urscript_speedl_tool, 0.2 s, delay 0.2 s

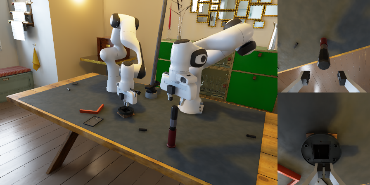R -70 551 1241, -2 100 0, 57 2 -82, 4. L 190 373 894, -1 100 0, 60 0 -80, 56. Camera 633, 1 35 94, 100 -3 0

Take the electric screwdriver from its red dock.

speedl(in_tool([0.000, 0.000, 0.000, 0.00, 0.00, 0.00]), a=5) # right
rq_move(233) # right
speedl(in_tool([0.001, -0.005, 0.064, 0.03, 0.03, 0.76]), a=5) # left
rq_move(76) # left
